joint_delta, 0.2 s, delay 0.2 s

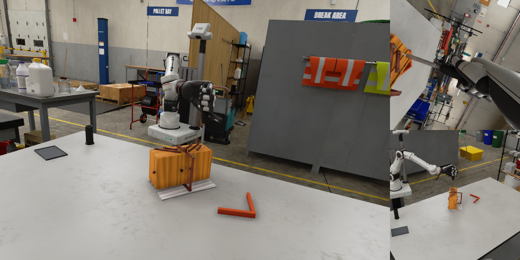R joints -39 24 85 -70 -48 9, 600 632 318, 71 65 -27, -66 75 9, 0, tips 92 136 113, 31 50 89, 8 54 78, -17 56 80, -41 61 67. Torso joints 356. Base. Camera 1332 1049 503, -81 -51 -30, -56 82 10

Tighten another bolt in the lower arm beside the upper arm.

R531568393467314623500t500500501i500501498m500502499r499502498l500500500 B500500500
